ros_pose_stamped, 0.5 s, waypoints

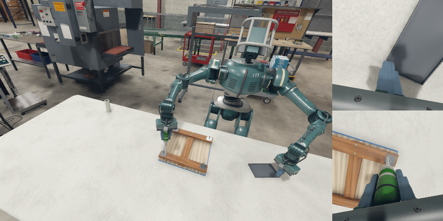R 627 -366 952, 1 0 -100, 50 -87 0, 31. L 495 296 782, -1 -1 -100, -80 -60 1, 0. Base. Camera 1263 -159 1595, -78 -26 -56, -34 94 4
right_pose: {position: {x: 0.6268, y: -0.3660, z: 0.9519}, orientation: {x: -0.966, y: -0.257, z: -0.004, w: 0.001}}
right_gripper: {position: 0.0309}
left_pose: {position: {x: 0.4950, y: 0.2960, z: 0.7821}, orientation: {x: 0.893, y: -0.449, z: -0.001, w: 0.005}}
left_gripper: {position: 0.0000}
base: {forward: 0.0000, left: 0.0000, turn_left: 0.000}

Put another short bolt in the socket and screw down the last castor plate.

right_pose: {position: {x: 0.6267, y: -0.3659, z: 0.9528}, orientation: {x: -0.966, y: -0.257, z: -0.004, w: 0.001}}
right_gripper: {position: 0.0000}
left_pose: {position: {x: 0.4951, y: 0.2954, z: 0.7928}, orientation: {x: 0.889, y: -0.457, z: -0.001, w: 0.005}}
left_gripper: {position: 0.0140}
base: {forward: 0.0000, left: -0.0002, turn_left: 0.000}
